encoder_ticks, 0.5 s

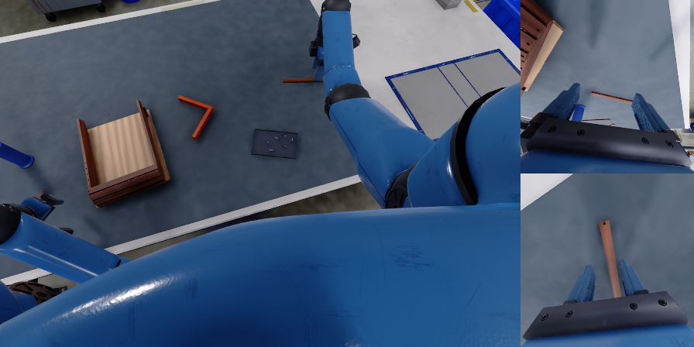R joints 18 48 50 0 -98 -93, 663 -403 35, -1 0 -100, -96 26 1, 46. L joints 45 -3 129 0 -97 0, 369 504 73, 35 36 -86, -71 71 0, 94. Torso joints 565. Base. Camera 85 -16 705, 35 -10 -93, -28 -96 0
2252,2594,2612,2049,935,993,46,2557,2019,3521,2046,944,2048,94,565,0,0,2048

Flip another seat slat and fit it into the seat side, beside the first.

2236,2575,2627,2049,939,1009,31,2557,2020,3521,2046,944,2048,94,565,0,0,2048
